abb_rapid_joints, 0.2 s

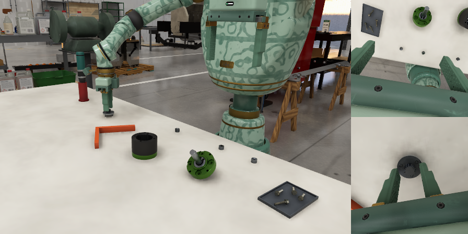R joints 51 53 -74 88 88 -82 109, 438 -339 39, 0 0 -100, -76 -65 0, 34. L joints 83 49 -74 105 127 -123 97, 465 243 293, 0 0 -100, 0 -100 0, 110. Torso joints 380. Base. Camera 976 602 367, -66 -68 -33, -73 69 3
T_ROB_R: MoveAbsJ [50.9,53.1,-73.9,88.2,88.2,-82.4,108.7], vmax, fine, tool0;
T_ROB_R: g_MoveTo 33.9;
T_ROB_L: MoveAbsJ [83.1,48.6,-73.8,104.7,126.5,-122.6,97.0], vmax, fine, tool0;
T_ROB_L: g_MoveTo 110.0;
Set_torso [380.0];
Set_base [0.0,0.0,0.0];

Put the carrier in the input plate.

T_ROB_R: MoveAbsJ [50.4,52.7,-74.0,87.6,87.5,-81.7,108.5], vmax, fine, tool0;
